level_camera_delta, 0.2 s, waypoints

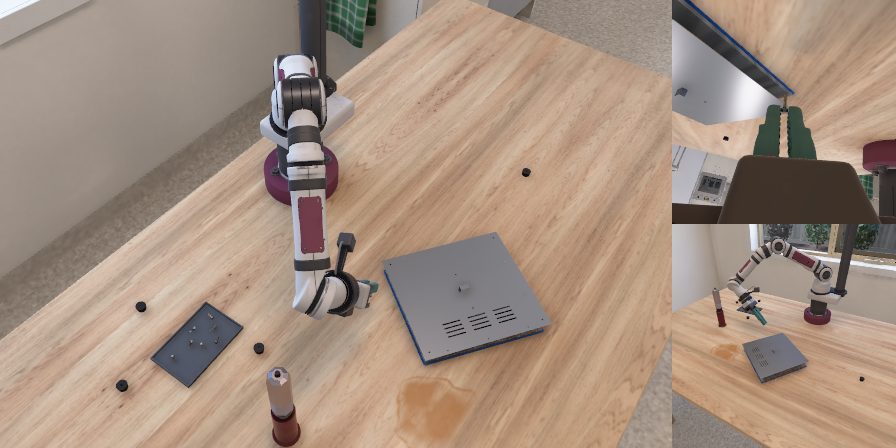R 70 901 591, 38 74 55, -89 14 43, 6. Camera 986, 1 77 63, 100 -1 0

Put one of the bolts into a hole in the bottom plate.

R551500517517507493494
